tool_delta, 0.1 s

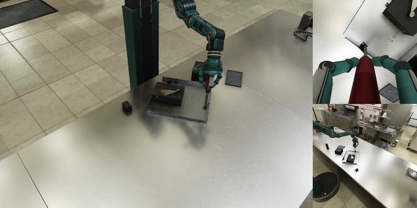R 255 767 921, 1 100 -1, 12 1 99, 28, tips 0 -22 152, 21 12 151, -19 11 152. Base. Camera 932, 0 69 72, 100 0 0

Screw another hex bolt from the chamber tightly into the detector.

R500500502500500500485t501527485i475474479m524478481 B500500500
